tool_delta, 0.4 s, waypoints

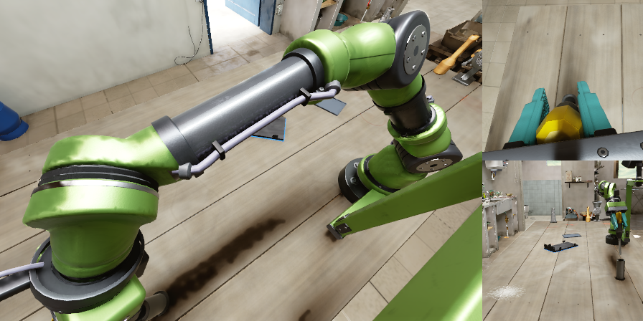R -183 271 -63, -44 76 -49, -74 1 68, 36. Camera 531, 0 85 52, 100 0 0

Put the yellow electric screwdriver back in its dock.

R488499535501497498491
